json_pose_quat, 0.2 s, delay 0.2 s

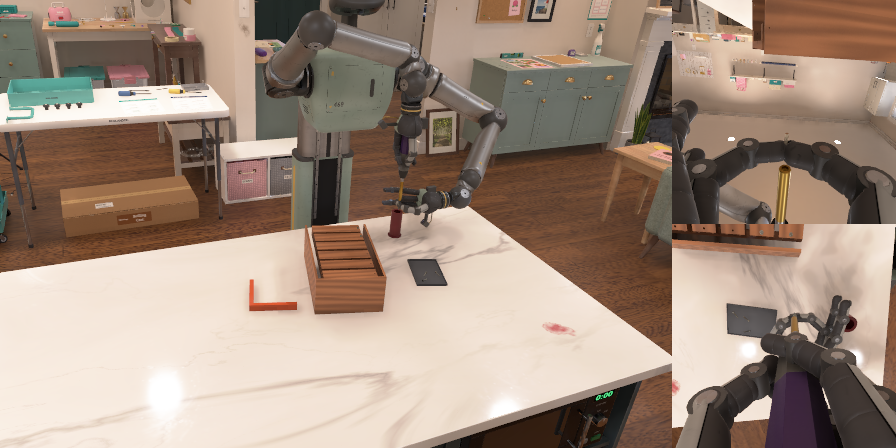R 430 50 1095, 5 0 -100, -99 11 -5, 23, tips 0 -11 144, 23 -9 141, 0 30 146, -23 -9 141. L 416 49 938, 1 -100 1, 100 1 0, 0, tips 0 8 129, 23 -78 145, 0 -5 131, -23 -78 145. Base. Camera 1864 -816 1729, -81 36 -46, 38 92 5
{"right": {"position": [0.430, 0.050, 1.095], "rotation": [0.016, -0.669, 0.743, -0.016], "gripper": 0.023, "thumb": [0.000, -0.011, 0.144], "index": [0.023, -0.009, 0.141], "middle": [0.000, 0.030, 0.146], "ring": [-0.023, -0.009, 0.141]}, "left": {"position": [0.416, 0.049, 0.938], "rotation": [0.505, 0.497, 0.500, -0.498], "gripper": 0.000, "thumb": [0.000, 0.008, 0.129], "index": [0.023, -0.078, 0.145], "middle": [0.000, -0.005, 0.131], "ring": [-0.023, -0.078, 0.145]}, "base": [0.000, 0.000, 0.000]}

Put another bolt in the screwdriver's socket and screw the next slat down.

{"right": {"position": [0.429, 0.050, 1.096], "rotation": [0.016, -0.668, 0.743, -0.016], "gripper": 0.008, "thumb": [0.000, 0.014, 0.129], "middle": [0.000, -0.005, 0.132], "ring": [-0.023, -0.008, 0.141]}, "left": {"position": [0.417, 0.049, 0.946], "gripper": 0.001, "thumb": [0.000, 0.002, 0.124], "index": [0.023, -0.079, 0.145], "middle": [0.000, 0.000, 0.129]}}
